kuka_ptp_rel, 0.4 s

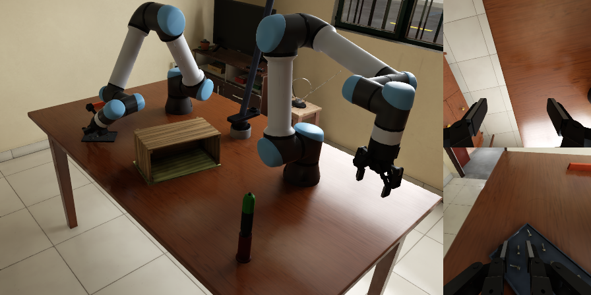R joints 9 30 117 146 140 -88, 583 -391 803, 10 -76 -64, -99 -13 0, 24. L joints -78 -10 112 102 90 -90, 275 794 1021, -1 -1 -100, -21 -98 1, 84. Camera 1223 1163 1638, -60 -63 -49, -74 67 4

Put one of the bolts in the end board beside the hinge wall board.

R: PTP_REL {A1 -0.01, A2 0.21, A3 0.07, A4 0.04, A5 0.04, A6 -0.01}
R: GRIP(15.7)
